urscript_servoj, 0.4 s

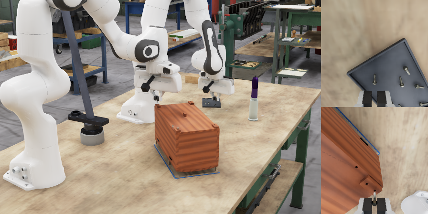R joints -8 5 74 137 -8 42 -199, 266 90 207, 0 0 -100, -100 -1 0, 6. L joints -56 16 -1 155 1 9 23, 277 688 42, 0 0 -100, -99 17 0, 6. Camera 1131 -1455 757, -46 83 -32, 88 48 -1
servoj([-0.1437, 0.0956, 1.2830, 2.3887, -0.1374, 0.7288, -3.4798]) # right
rq_move(236) # right
servoj([-0.9711, 0.2747, -0.0114, 2.7100, 0.0237, 0.1597, 0.3948]) # left
rq_move(235) # left

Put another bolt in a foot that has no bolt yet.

rq_move(255) # right
servoj([-0.9660, 0.2800, -0.0149, 2.7142, 0.0212, 0.1477, 0.3986]) # left
rq_move(229) # left
